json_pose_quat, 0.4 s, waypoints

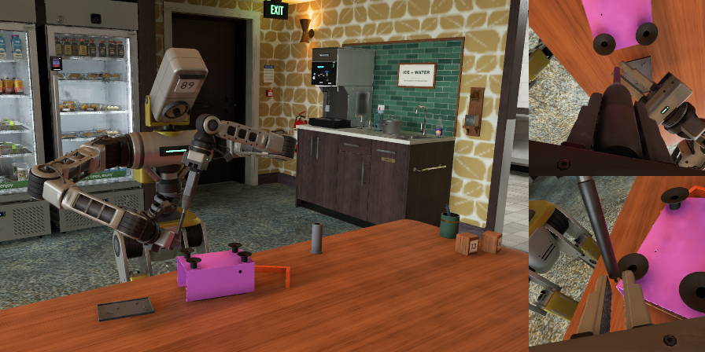R 364 -113 924, -49 72 -49, 86 49 -14, 14. L 355 -56 1071, 2 -31 -95, 81 -56 20, 32. Base. Camera 1692 -629 1411, -83 52 -20, 53 85 2
{"right": {"position": [0.364, -0.113, 0.924], "rotation": [0.463, -0.465, -0.727, -0.201], "gripper": 0.014}, "left": {"position": [0.355, -0.056, 1.071], "rotation": [0.145, 0.880, 0.449, -0.063], "gripper": 0.032}, "base": [0.000, 0.000, 0.000]}

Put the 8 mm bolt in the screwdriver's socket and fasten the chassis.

{"right": {"position": [0.363, -0.113, 0.923], "rotation": [0.463, -0.465, -0.727, -0.202]}, "left": {"position": [0.357, -0.043, 1.089], "rotation": [0.117, 0.880, 0.457, -0.052], "gripper": 0.022}}
